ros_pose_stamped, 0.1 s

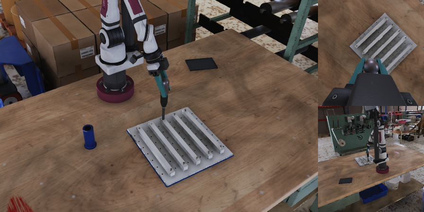R 301 60 179, 27 21 -94, 59 -81 -1, 34. Camera 1101 -553 968, -61 45 -65, 57 82 3
pose: {position: {x: 0.3013, y: 0.0602, z: 0.1794}, orientation: {x: -0.936, y: -0.306, z: -0.165, w: 0.058}}
gripper: {position: 0.0341}

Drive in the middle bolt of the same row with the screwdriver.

pose: {position: {x: 0.3013, y: 0.0602, z: 0.1769}, orientation: {x: -0.936, y: -0.307, z: -0.165, w: 0.056}}
gripper: {position: 0.0000}
